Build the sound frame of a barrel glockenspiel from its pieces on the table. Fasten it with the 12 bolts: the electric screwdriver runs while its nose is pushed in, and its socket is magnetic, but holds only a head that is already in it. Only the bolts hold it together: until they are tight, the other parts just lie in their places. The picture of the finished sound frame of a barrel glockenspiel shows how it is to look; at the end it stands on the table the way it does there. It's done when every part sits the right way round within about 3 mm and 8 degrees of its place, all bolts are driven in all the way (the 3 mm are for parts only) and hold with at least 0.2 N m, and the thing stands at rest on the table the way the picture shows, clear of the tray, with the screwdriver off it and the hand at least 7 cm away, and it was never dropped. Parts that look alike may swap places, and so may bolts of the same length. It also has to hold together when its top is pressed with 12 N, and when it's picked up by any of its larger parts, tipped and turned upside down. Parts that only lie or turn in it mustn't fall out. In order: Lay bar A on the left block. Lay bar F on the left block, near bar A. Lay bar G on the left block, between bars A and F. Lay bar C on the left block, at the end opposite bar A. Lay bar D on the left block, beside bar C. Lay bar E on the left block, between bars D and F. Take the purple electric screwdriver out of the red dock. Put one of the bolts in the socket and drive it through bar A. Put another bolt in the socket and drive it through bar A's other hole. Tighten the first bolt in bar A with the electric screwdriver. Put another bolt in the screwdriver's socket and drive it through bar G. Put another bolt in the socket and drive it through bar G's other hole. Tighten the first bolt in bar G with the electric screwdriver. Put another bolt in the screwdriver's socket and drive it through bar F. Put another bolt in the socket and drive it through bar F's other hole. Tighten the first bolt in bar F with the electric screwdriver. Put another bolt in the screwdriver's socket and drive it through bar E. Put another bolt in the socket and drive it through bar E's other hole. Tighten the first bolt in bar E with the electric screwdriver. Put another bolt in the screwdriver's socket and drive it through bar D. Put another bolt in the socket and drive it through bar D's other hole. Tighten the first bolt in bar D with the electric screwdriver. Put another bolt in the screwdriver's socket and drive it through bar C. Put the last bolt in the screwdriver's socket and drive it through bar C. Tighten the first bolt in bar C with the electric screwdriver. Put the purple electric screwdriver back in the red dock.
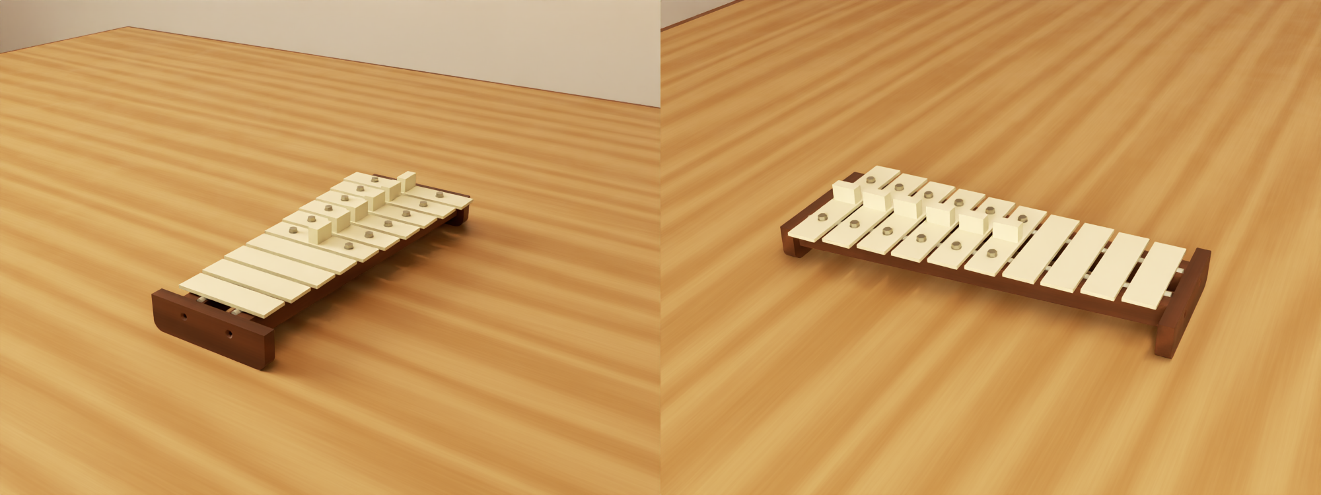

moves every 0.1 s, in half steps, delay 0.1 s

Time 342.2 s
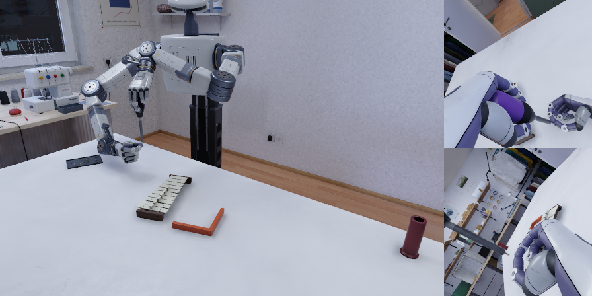C523 R420626556598483496496500400000t517541605i519551608m506543572r490541564l479539558e346588642 L421586556502600500526500597027t514478624i523435625m505437625r490457556l478459551e502561552

R439502499502512516500t502516490i503485489l501501497 L531506450500504500500e561462485
R449500497502516521500t502515491i503487490m500500497r500500497 L537514435502504501500e572476490
R446498494504520526500t503517489i503485488m500500497r500500497l501501498 L542522424502506501500
R437498494505522528500t503514492i503487491m500500497l500500498 L543530421499506502500
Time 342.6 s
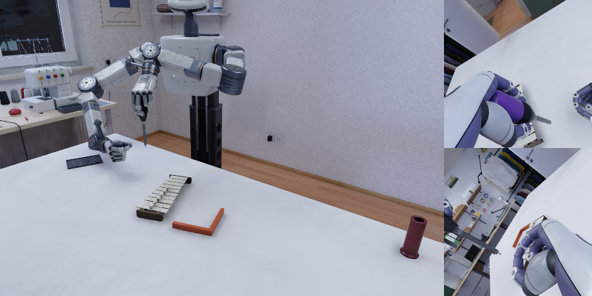C523 R408627556599496486486500401000t517542606i519550608m506543568r490541561l479540555e340583649 L428588544502600500529499596027t514478624i523435625m505437625r490457556l478459551e516557550

R432502501505522528500t503516490i503486489m500500497r500501497l500500498 L544536423499506502500
R430502506508520527500m500500497l500500498 L542538424
R432500512508522527500t503515491i503486490m500501498l500501498 L542542424500504500500e555512509
R433500514509522528500t503514491i503487490l500501499 L542544429500506500500
